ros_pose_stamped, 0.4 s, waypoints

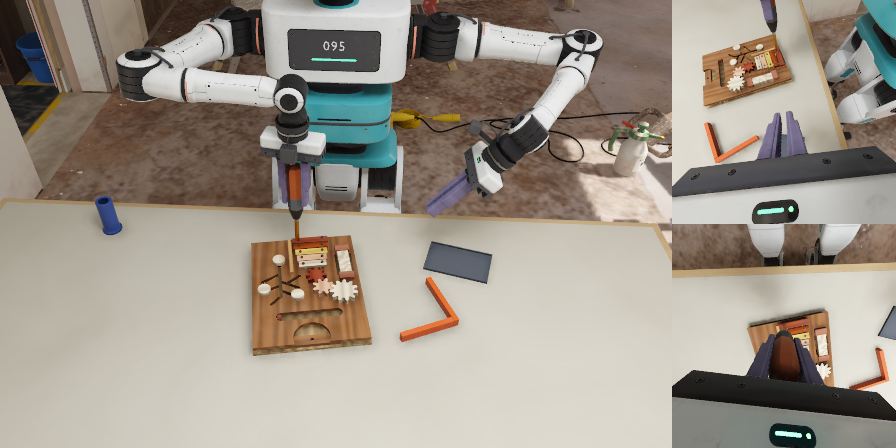R 354 -73 163, 0 -1 -100, 17 98 -1, 33. L 351 235 149, 0 -64 -77, -100 0 0, 10. Base. Camera 1364 76 975, -75 -4 -66, -6 100 0
right_pose: {position: {x: 0.3538, y: -0.0731, z: 0.1631}, orientation: {x: -0.087, y: -0.996, z: 0.005, w: 0.000}}
right_gripper: {position: 0.0334}
left_pose: {position: {x: 0.3512, y: 0.2351, z: 0.1490}, orientation: {x: 0.664, y: -0.665, z: 0.243, w: 0.241}}
left_gripper: {position: 0.0098}
base: {forward: 0.0000, left: 0.0000, turn_left: 0.000}

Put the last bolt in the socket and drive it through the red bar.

right_pose: {position: {x: 0.3538, y: -0.0732, z: 0.1599}, orientation: {x: -0.087, y: -0.996, z: 0.005, w: 0.001}}
right_gripper: {position: 0.0235}
left_pose: {position: {x: 0.3516, y: 0.2350, z: 0.1489}, orientation: {x: 0.664, y: -0.665, z: 0.243, w: 0.241}}
left_gripper: {position: 0.0099}
